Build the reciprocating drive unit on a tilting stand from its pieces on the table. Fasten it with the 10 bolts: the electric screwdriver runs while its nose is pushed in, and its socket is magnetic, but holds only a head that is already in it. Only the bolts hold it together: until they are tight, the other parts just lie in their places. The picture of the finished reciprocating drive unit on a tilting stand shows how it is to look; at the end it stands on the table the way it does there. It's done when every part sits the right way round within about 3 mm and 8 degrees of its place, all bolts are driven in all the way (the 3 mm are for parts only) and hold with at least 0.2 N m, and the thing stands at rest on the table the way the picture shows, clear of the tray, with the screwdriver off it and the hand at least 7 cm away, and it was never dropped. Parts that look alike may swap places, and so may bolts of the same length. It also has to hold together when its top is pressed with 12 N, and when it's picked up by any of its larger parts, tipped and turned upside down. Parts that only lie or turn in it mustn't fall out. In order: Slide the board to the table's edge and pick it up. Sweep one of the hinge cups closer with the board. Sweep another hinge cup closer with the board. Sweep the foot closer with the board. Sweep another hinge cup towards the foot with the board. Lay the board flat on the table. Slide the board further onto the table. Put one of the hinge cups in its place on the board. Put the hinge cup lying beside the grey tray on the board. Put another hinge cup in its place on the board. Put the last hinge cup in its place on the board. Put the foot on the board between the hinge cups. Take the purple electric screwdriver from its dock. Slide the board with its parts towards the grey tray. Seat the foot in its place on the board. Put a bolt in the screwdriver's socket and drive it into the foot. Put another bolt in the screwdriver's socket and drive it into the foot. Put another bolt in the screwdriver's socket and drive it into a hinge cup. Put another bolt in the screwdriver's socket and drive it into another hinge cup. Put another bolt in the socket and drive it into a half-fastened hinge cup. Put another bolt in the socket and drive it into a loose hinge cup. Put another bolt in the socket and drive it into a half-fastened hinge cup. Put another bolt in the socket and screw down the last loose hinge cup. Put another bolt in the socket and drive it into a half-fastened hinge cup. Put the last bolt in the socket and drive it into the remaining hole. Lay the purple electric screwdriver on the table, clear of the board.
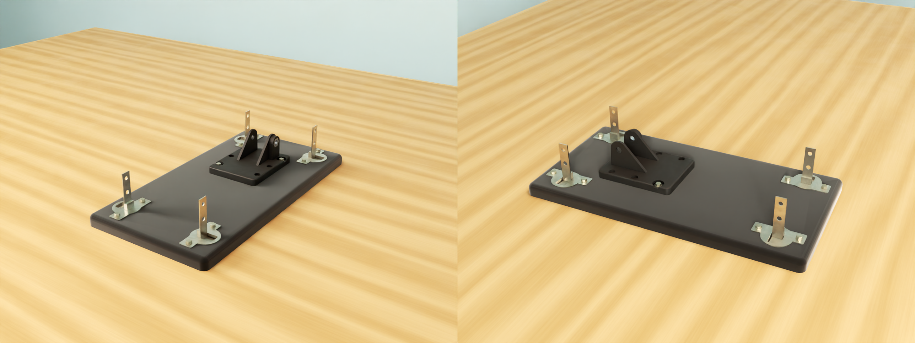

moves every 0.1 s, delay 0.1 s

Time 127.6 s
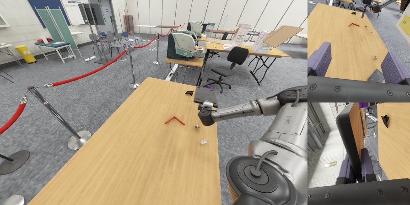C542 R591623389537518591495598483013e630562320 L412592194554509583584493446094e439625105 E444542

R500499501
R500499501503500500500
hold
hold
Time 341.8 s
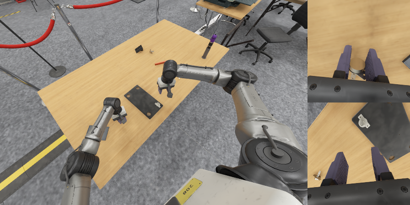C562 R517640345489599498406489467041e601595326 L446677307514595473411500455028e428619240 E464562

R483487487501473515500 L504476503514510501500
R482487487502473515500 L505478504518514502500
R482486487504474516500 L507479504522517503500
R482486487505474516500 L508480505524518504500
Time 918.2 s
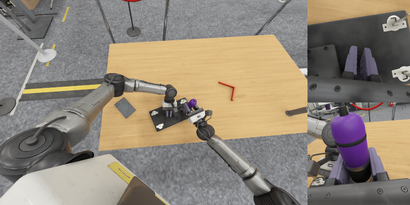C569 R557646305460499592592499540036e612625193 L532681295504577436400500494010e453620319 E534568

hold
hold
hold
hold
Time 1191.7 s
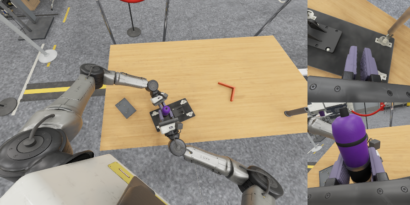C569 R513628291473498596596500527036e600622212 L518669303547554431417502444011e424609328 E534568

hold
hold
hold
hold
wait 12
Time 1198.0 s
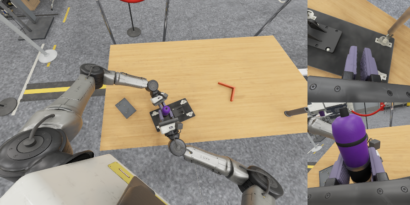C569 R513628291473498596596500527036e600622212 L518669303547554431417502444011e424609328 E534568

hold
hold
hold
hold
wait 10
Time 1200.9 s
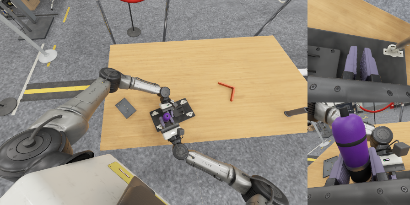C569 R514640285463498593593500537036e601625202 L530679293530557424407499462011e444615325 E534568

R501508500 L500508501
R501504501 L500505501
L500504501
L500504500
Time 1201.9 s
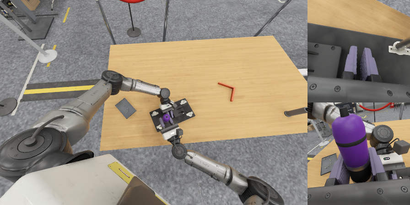C569 R514643285463498593593500537036e601626201 L530682293531557424407499462011e445616324 E534568

hold
hold
hold
hold
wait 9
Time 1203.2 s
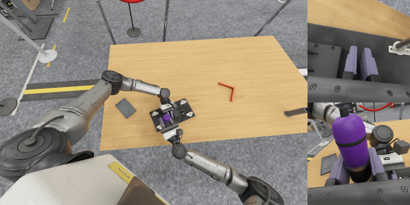C569 R514643285463498593593500537036e601626201 L530682293531557424407499462011e445616324 E534568

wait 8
R500501499
R501503499
R501504499
R501503499
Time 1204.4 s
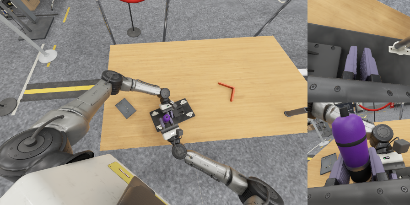C569 R514644285463498593593500537036e601627201 L530682293531557424407499462011e445616324 E534568

R500502499
R499502499
R499502499
R499502499
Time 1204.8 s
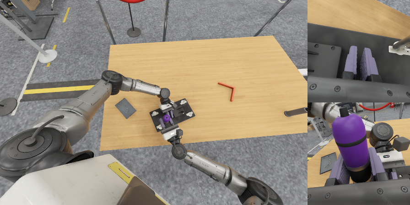C569 R514645284463498593593500537036e600627200 L530682293531557424407499462011e445616324 E534568

R500502499
R500502500
hold
hold
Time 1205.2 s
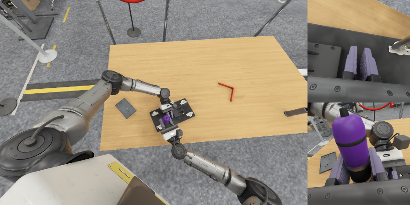C569 R514646284463498593593500537036e600628200 L530682293531557424407499462011e445616324 E534568

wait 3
R500500500
R500502500
R500504499
R500505499
R500505499
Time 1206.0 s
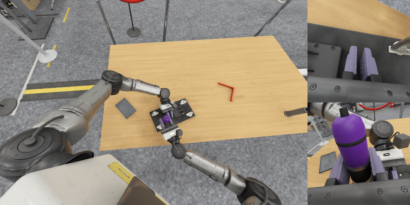C569 R514647284463498593593500537036e600628200 L530682293531557424407499462011e445616324 E534568

R500504500
hold
hold
R499503499
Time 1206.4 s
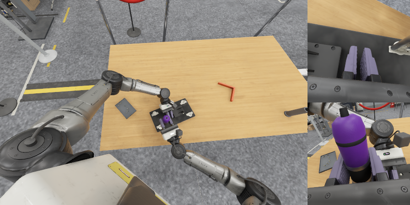C569 R514647284463498593593500537036e600628200 L530682293531557424407499462011e445616324 E534568

R499504499
hold
R500503499
hold
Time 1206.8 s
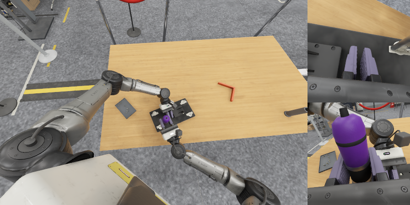C569 R514648284463498593593500537036e599629200 L530682293531557424407499462011e445616324 E534568

hold
R500504499
hold
hold
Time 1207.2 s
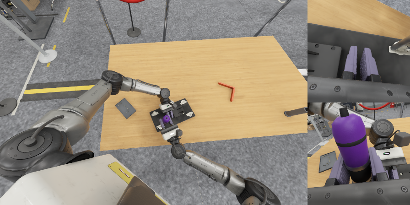C569 R514648284463498593593500537036e599629200 L530682293531557424407500462011e445616324 E534568

hold
hold
hold
R500504499
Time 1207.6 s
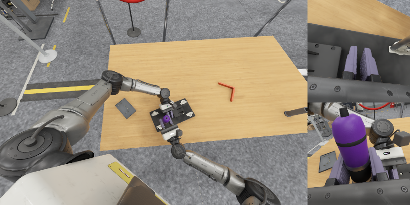C569 R514648284463498593593500537036e599629200 L530682293531557424407500462011e445616324 E534568

hold
hold
hold
hold
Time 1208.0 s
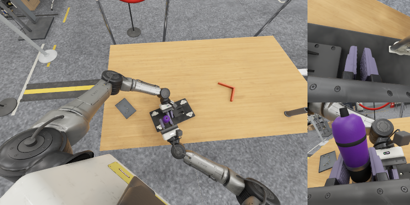C569 R514648284463498593593500537036e599629199 L530682293531557424407500462011e445616324 E534568

R499504499
hold
hold
hold
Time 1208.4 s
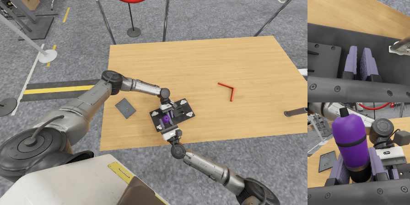C569 R514648284463498593593500537036e599629200 L530682293531557424407500462011e445616324 E534568

R500504499
hold
hold
hold
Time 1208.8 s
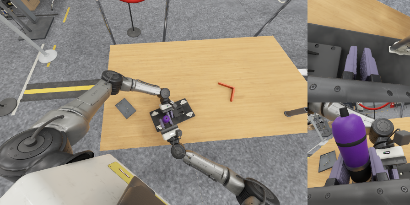C569 R514649284463498593593500537036e599629199 L530682293531557424407500462011e445616324 E534568

hold
hold
R500504499
hold
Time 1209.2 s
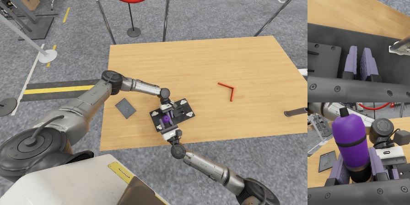C569 R514649284463498593593500537036e599629199 L530682293531557424407500462011e445616324 E534568

hold
R500504500
hold
hold
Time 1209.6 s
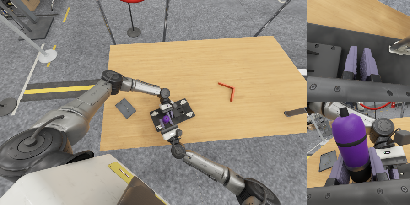C569 R514649284462498592593500538036e599629199 L530682293531557424407500462011e445616324 E534568

hold
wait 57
R499503499
R499501499
R499500499
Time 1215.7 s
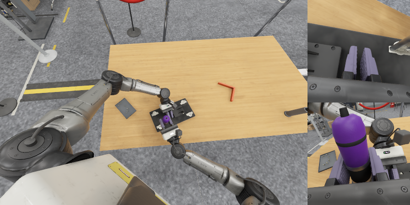C569 R514649284463498593593500537036e599629200 L530682293531557424407499462011e445616324 E534568

R500499499
R500498499
R500495498
R500491498
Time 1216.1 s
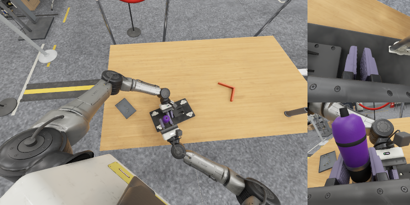C569 R514648284463498593593500537036e599629200 L530682293531557424407499462011e445616324 E534568

R500484499
R500479500
R500475500 L499502499
R500473500 L498500499
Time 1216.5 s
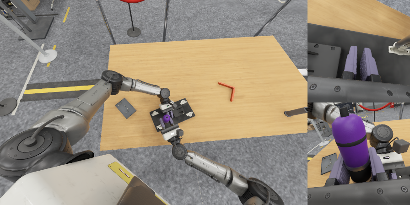C569 R514640284463498593593500537036e602625201 L530682293531557424407499462011e445616324 E534568

R500477501 L499493499
R500483501 L500485499
R500490501 L500478502502501499503
L498474506504503496503
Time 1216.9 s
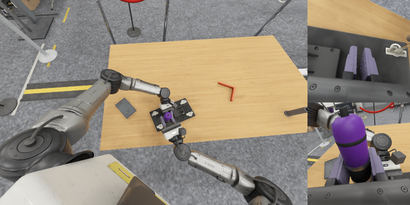C569 R515632284463498593593500537036e604622203 L530677293531558424407499462011e443613326 E534568

L495474512508507492503
R500500501 L491478520513512488496
R503497506e502494506 L488482526518517484500e488478510
R507493512 L484487529521521482500
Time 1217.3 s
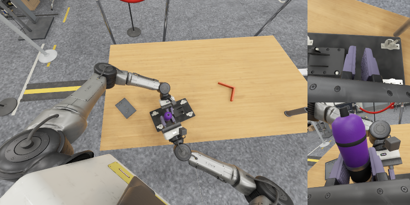C569 R515631284463498593593500537036e604621204 L527667299530565430405518476014e438605331 E534568

R513489521500499499500 L480491529523524481504
R518486529500498499500 L475494525524526482500
R522483535501498500500 L471497519524527484500
R523482538501498500500 L466499516523528485500
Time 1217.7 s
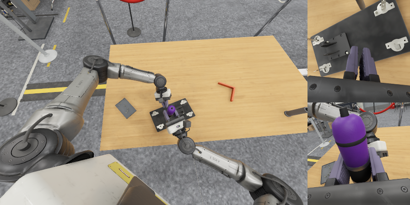C569 R521626295461498592592499539036e607614208 L517664310526579445413544522008e428598333 E534568

R522482537500498500500 L461502512522529486500e467485501
R520483532500498500500 L457505508522529488500
R517487525500498500500 L456508503521529491500
R512491517 L454510499520529493500
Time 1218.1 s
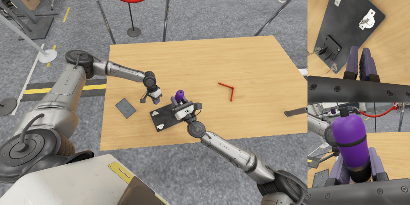C569 R530619310458498591591499542036e610607213 L500665315523590463443543570008e412592333 E534568

R506495509 L454510496518528494500
L452511494516526496500
L452512492515525497500
L454512489514523498500
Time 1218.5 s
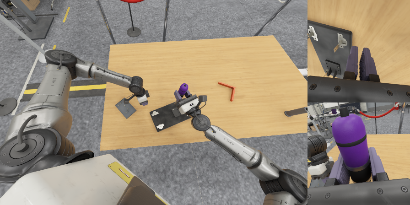C569 R532617313457498590590499543036e610606214 L480669314519596479481524595008e396589328 E534568

L456513487513521499500e471493486
L459515487512520500500
L465516489510517500500
L473517491507513500500
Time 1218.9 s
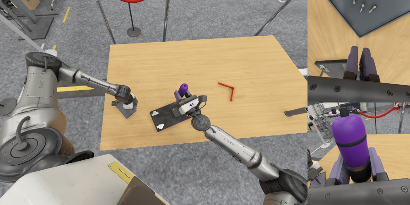C569 R532617313457498590590499543036e610606214 L463674309517598491509507599008e387587323 E534568

L484518494504508501500
L494518498502503501500
L499515500501501500500
L500510501
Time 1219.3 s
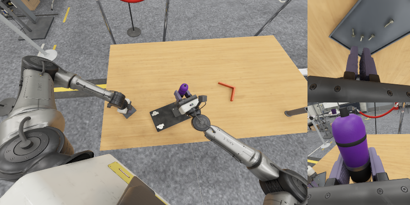C569 R532617313457498590590499543036e610606214 L455683306515599496523500597008e384590320 E534568

L500505500
hold
hold
hold
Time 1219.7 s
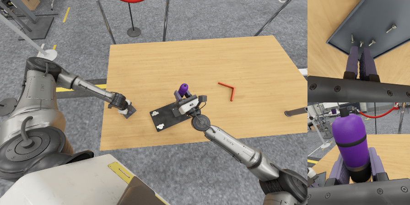C569 R532617313457498590590499543036e610606214 L455685306515599496523500597008e384591320 E534568

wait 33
L501501500
L501503500
L501505500500501500500
L501505500
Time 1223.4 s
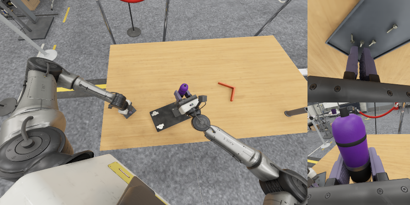C569 R532617313457498590590499543036e610606214 L455686306515599496523500597008e385591321 E534568

L500505500
L500504500
L501503500
L501502501
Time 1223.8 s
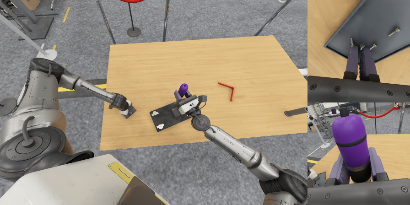C569 R532617313457498590590499543036e610606214 L455688306515599496524500597008e385592321 E534568

L500500500
L501500501
hold
hold
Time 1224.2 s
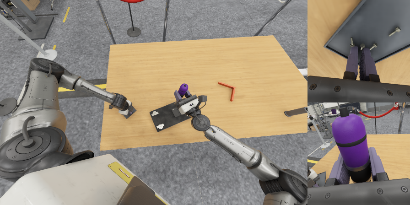C569 R532617313457498590590499543036e610606214 L455688306515599496524500597008e386592321 E534568

hold
L500500500
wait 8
L501500500500500500492
hold
hold
hold
hold
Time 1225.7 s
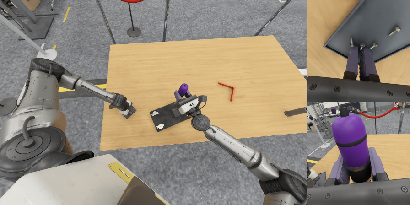C569 R532617313457498590590499543036e610606214 L456688306515599496524500597002e386592321 E534568

hold
hold
hold
hold
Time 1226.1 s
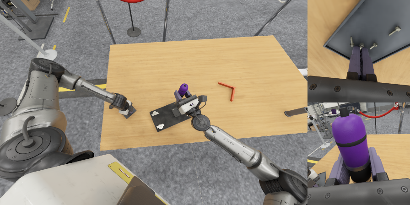C569 R532617313457498590590499543036e610606214 L456688306515599496524500597002e386592321 E534568

hold
L500500501
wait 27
L500499500
R500500501 L500498500
L500495500
R500500502 L500488500
L501483500499498500500
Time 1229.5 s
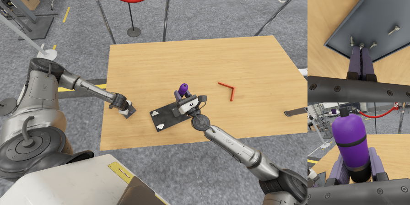C569 R532617313457498590590499543036e609606214 L456686306515599496524500597002e385591321 E534568

L504480500498494498500
R501499500 L510480500496487496500
L518484502493478494500
L525490503490471492500
